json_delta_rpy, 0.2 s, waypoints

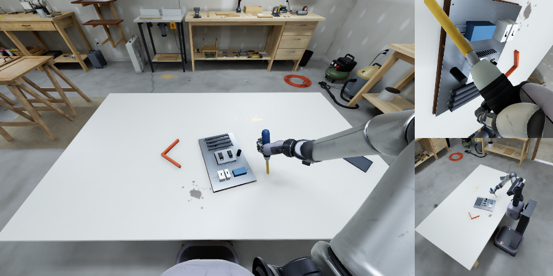R 517 -249 917, 89 3 -45, -21 91 -37, 0, tips 14 55 98, 17 61 105, 4 32 102, -10 44 100. Base. Head 0 50. Camera 128 -2 1407, 65 0 -76, 0 -100 0

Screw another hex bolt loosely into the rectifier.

{"arm": {"position": {"x": -40.9, "y": 38.3, "z": 9.7}, "rotation": {"roll": 1.5, "pitch": -1.6, "yaw": 6.0}, "thumb": {"thumb_x": 1.3, "thumb_y": 13.1, "thumb_z": -8.0}, "index": {"index_x": -0.1, "index_y": -6.6, "index_z": -1.6}, "middle": {"middle_x": 1.1, "middle_y": -4.8, "middle_z": -3.0}, "ring": {"ring_x": 0.0, "ring_y": 0.7, "ring_z": 0.5}}, "base": {"forward": 0.0, "left": -0.1, "turn_left": 0.0}}
